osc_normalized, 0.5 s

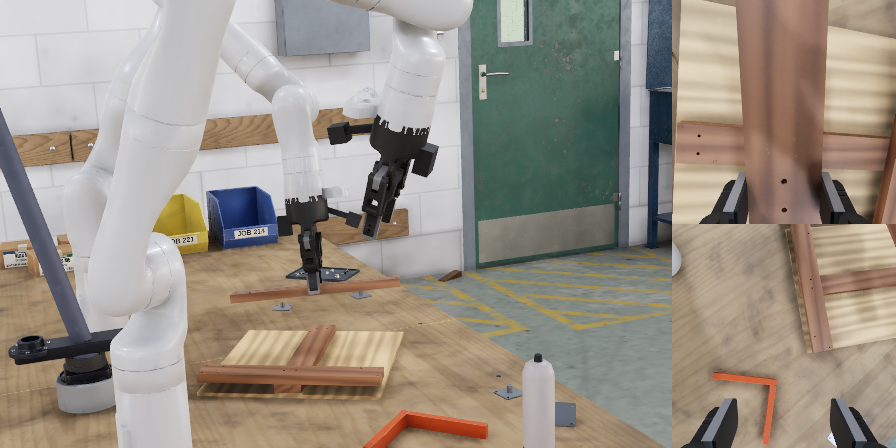R 395 -309 315, -16 30 -94, 63 76 14, 60. L 407 48 136, -1 -19 -98, -38 -91 18, 43. Camera -75 -1509 584, 31 93 -21, 94 -33 -5

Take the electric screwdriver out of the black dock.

[0.010, -0.689, -0.036, -0.197, 0.043, -0.453, -0.43, -0.025, 0.026, -0.354, 0.241, -0.011, -0.191, 0.22]
